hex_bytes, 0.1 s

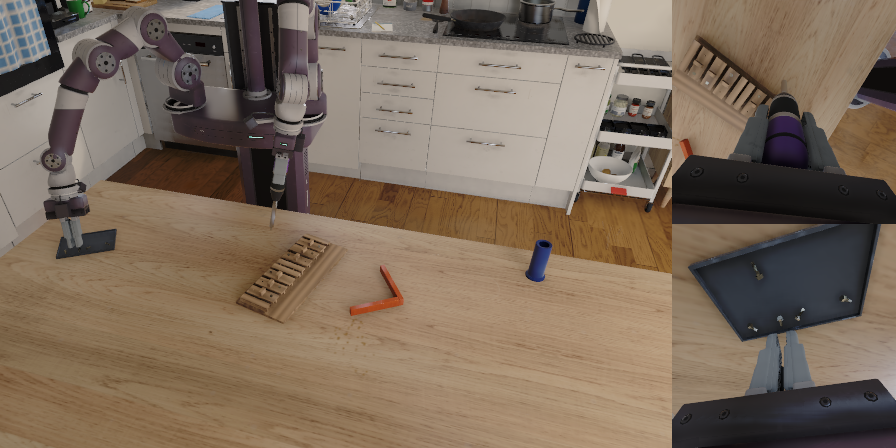R -699 836 1089, 7 94 -33, 98 0 20, 9. L -142 645 1114, -20 98 -3, 2 3 100, 36. Base. Camera 876, 0 58 81, 100 0 0

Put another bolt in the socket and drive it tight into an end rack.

800800800800800800E6C7B08137F07FF79B71ABA2800800800
